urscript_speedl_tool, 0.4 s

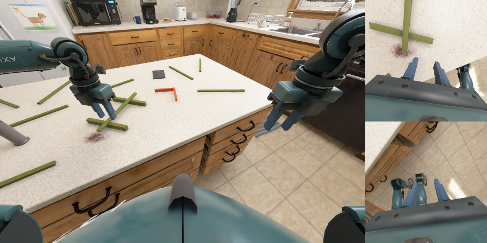R 265 248 234, 0 100 0, 100 0 -1, 40. L -280 302 336, 1 100 0, 97 -1 -24, 40. Base. Head 0 45. Camera 427, 0 71 71, 100 0 0

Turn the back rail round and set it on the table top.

speedl(in_tool([0.000, 0.000, 0.000, 0.00, 0.00, 0.00]), a=5) # right
rq_move(163) # right
speedl(in_tool([0.184, -0.095, 0.068, 0.00, 0.00, 0.00]), a=5) # left
rq_move(162) # left
set_base([0.000, 0.000, 0.000])
set_head([0.00, 0.00])
